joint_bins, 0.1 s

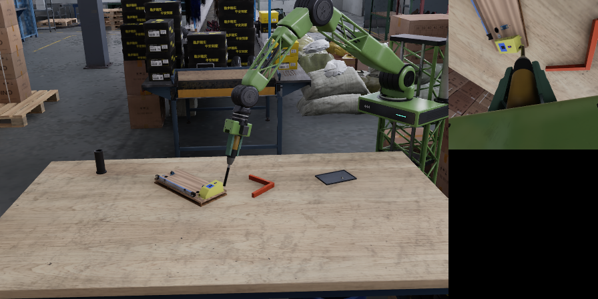R joints 0 54 82 14 23 -112, 1086 24 157, 35 9 -93, -91 -17 -37, 34. Torso joints 698. Base. Camera 2016 1425 845, -50 -78 -37, -83 55 -3

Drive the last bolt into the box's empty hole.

128 128 128 128 128 128 59 128 128 128 128
